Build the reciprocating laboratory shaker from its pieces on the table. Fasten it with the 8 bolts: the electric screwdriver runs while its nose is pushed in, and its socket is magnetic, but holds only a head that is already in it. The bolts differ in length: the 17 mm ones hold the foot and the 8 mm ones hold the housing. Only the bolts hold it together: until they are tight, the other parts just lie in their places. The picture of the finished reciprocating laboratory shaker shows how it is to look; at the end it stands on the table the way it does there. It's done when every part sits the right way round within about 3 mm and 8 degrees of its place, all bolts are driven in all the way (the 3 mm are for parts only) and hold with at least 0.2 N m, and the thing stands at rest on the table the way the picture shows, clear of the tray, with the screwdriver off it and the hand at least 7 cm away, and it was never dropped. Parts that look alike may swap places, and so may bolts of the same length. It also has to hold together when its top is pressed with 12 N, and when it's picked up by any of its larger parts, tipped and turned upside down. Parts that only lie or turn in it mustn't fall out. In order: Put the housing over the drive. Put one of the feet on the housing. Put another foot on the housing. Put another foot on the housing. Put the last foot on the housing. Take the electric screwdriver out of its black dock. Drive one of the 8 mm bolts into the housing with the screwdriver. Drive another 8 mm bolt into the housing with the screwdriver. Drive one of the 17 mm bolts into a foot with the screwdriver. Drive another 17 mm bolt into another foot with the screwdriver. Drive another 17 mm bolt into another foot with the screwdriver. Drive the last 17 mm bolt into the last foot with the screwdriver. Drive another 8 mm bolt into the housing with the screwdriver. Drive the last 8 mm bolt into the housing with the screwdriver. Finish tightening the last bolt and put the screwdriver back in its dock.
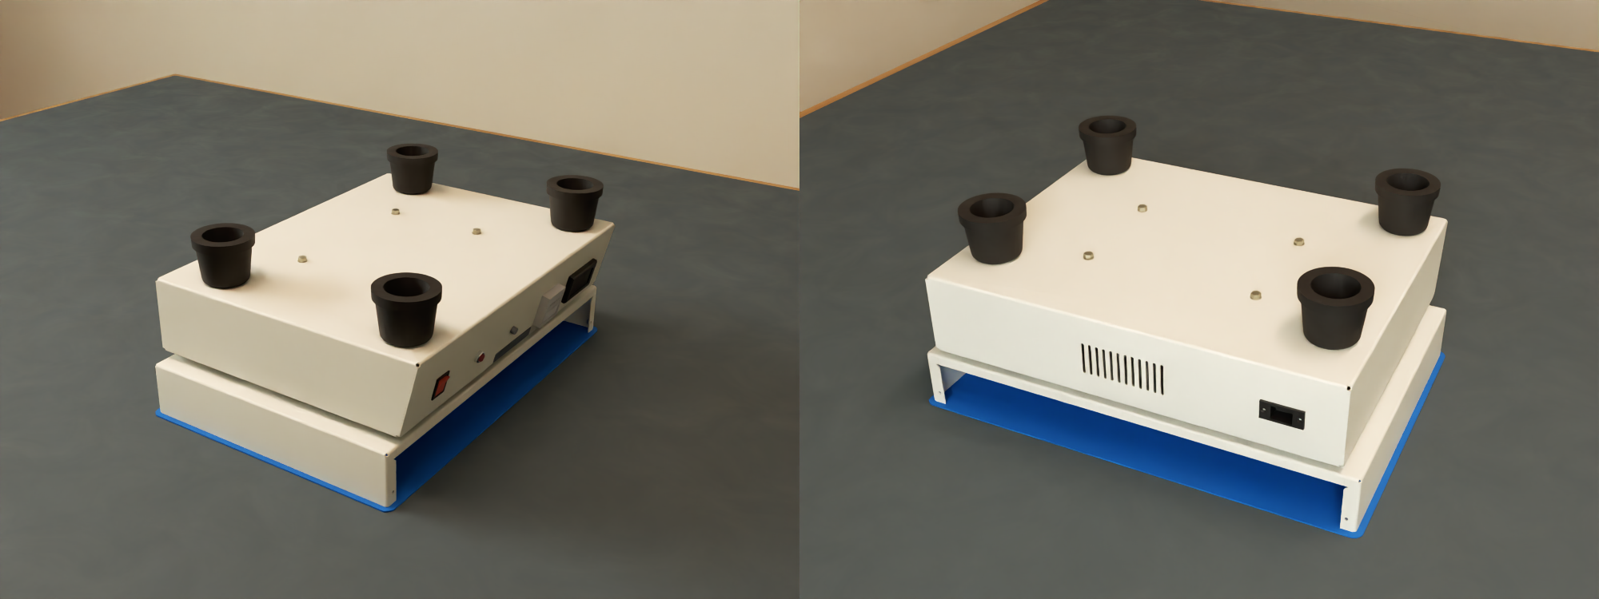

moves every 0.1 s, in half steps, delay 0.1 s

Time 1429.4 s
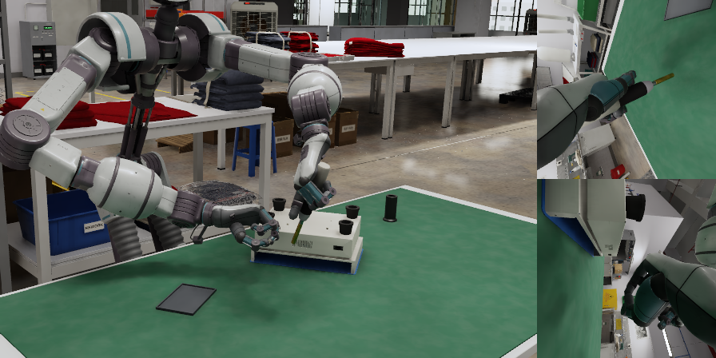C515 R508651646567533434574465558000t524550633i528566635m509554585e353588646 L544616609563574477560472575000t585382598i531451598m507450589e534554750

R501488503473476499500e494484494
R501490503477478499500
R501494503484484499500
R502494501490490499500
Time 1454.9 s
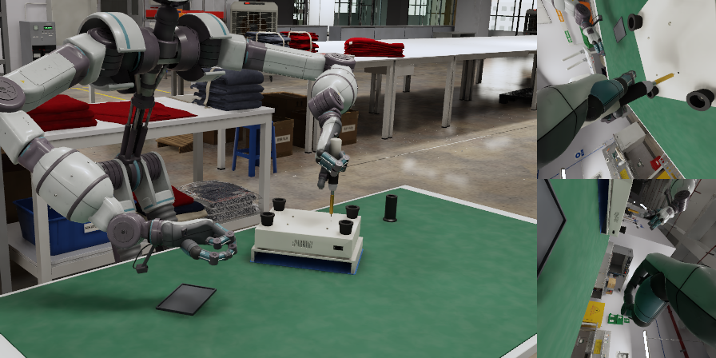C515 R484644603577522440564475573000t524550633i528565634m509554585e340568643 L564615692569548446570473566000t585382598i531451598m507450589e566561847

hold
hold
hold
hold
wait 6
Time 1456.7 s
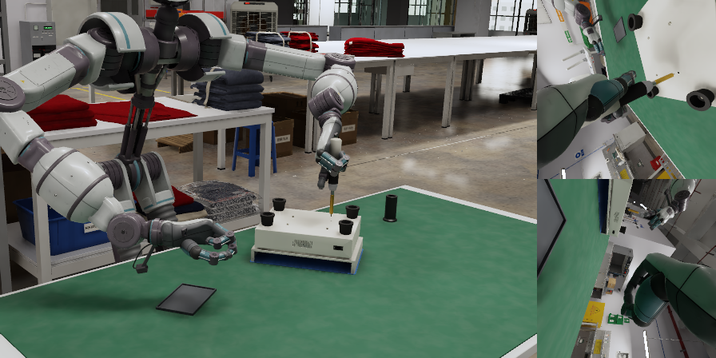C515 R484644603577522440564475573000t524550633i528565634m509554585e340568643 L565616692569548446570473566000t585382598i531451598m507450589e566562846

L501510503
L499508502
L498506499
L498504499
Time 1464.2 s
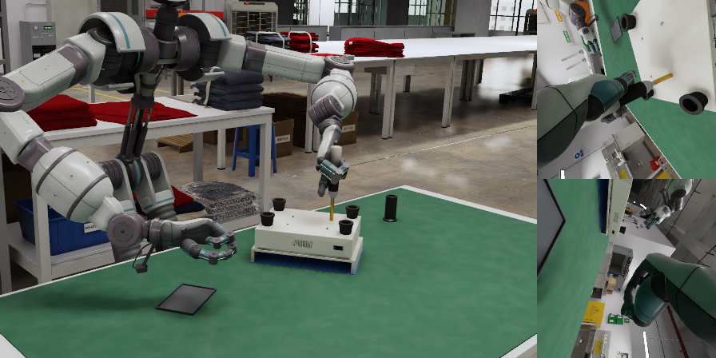C515 R484644604577522440564475573000t524550633i528565634m509554585e340568643 L565621692569548446570472566000t584382598i531451598m507450589e565565846

hold
L501506498
hold
hold
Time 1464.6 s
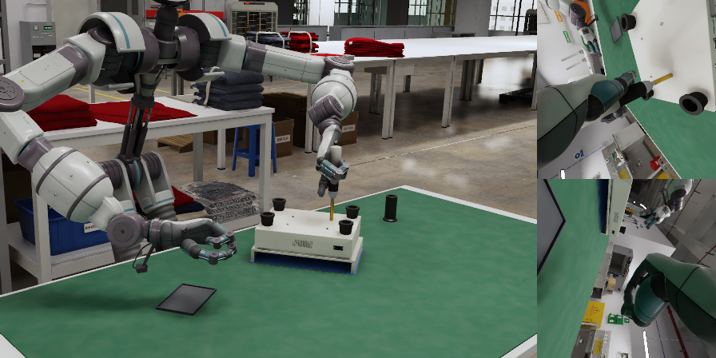C515 R484644604577522440564475573000t524550633i528565634m509554585e340568643 L565621692569548446570472566000t584382598i531452598m507450589e565565846

L502506501
hold
hold
hold
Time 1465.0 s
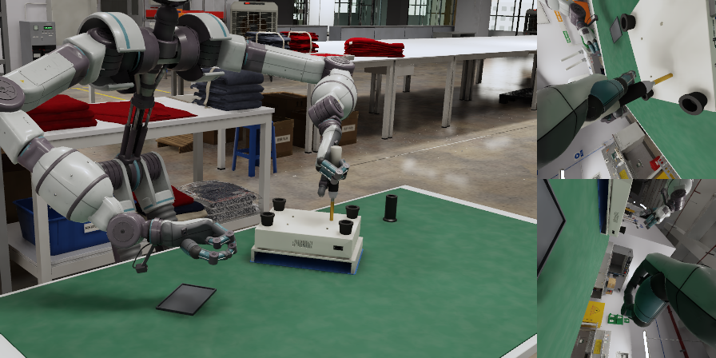C515 R484644604577522440564475573000t524550633i528565634m509554585e340568643 L565621693569548446570472566000t584382598i531452598m507450589e565565846

hold
hold
hold
hold
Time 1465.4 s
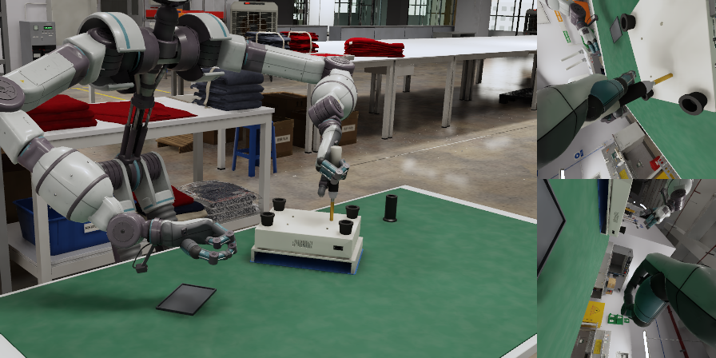C515 R484644604577522440564475573000t524550633i528565634m509554585e340568643 L565621693569548446570472566000t584382598i531452598m507450589e565565846

hold
hold
L500506500
hold
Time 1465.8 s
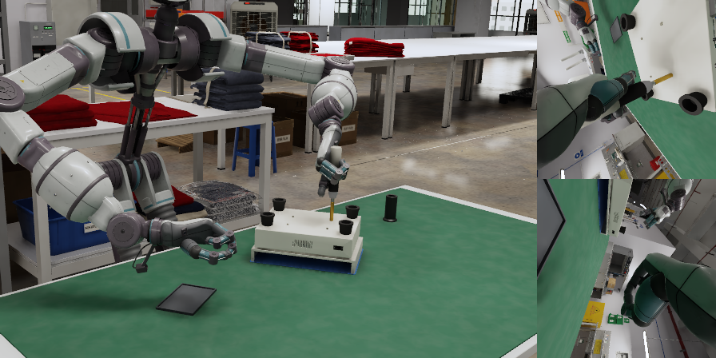C515 R484644604577522440564475573000t524550633i528565634m509554585e340568643 L565621693569548446570472566000t584382598i531451598m507450589e565565846

hold
hold
hold
hold
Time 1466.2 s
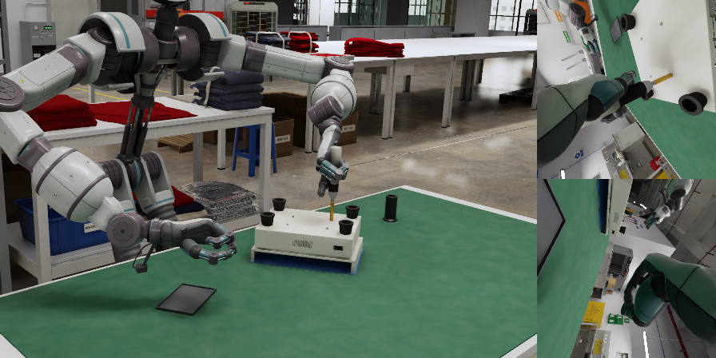C515 R484644604577522440564475573000t524550633i528565634m509554585e340568643 L565621693569548446570472566000t584382598i531452598m507450589e565565846

hold
L501502498
L501498498
L500496500500500500500
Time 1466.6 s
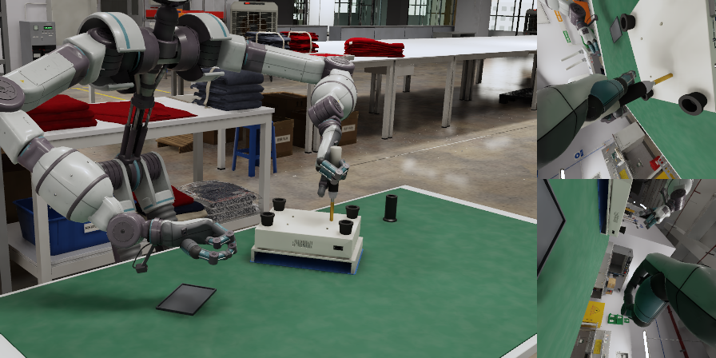C515 R484644604577522440564475573000t524550633i528565634m509554585e340568643 L565621692569548446570472566000t584382598i531452597m507450589e565565846

L500496500
L498494499
hold
hold
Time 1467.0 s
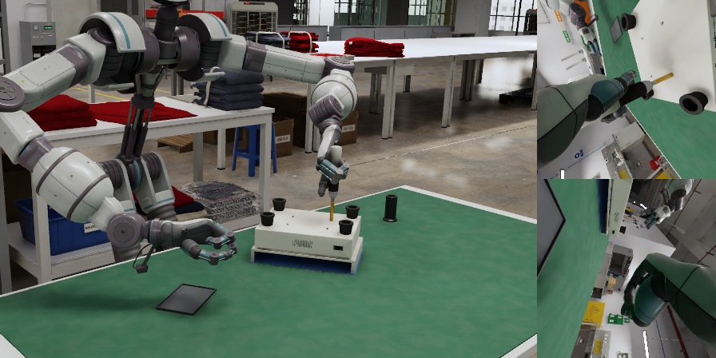C515 R484644603577522440564475573000t524550633i528565634m509554585e339568643 L565620692570547446570472566000t585382598i531452598m507450589e565565846

hold
hold
L500496500
hold
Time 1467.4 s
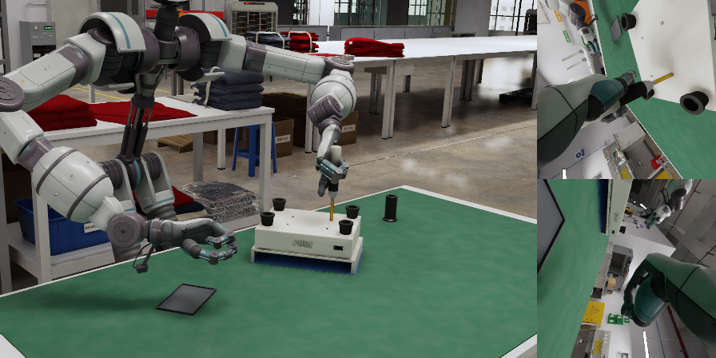C515 R484644603577522440564475573000t524550633i528565634m509554585e339568643 L565620692570547446570472566000t585382597i531451598m507450589e565565847

hold
hold
hold
hold
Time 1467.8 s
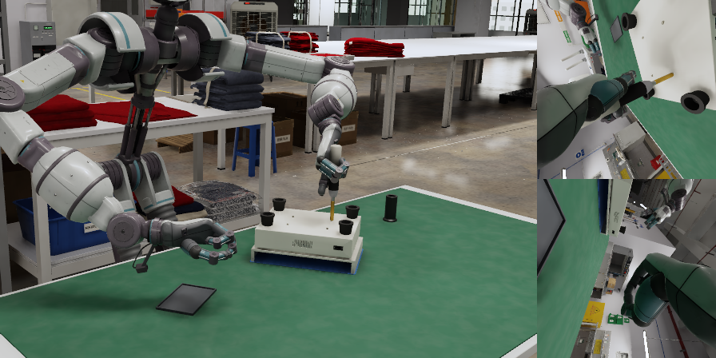C515 R484644603577522440564475573000t524550633i528565634m509554585e340568643 L565620692570547446570472566000t585382597i531452598m507450589e565565846

hold
hold
hold
hold
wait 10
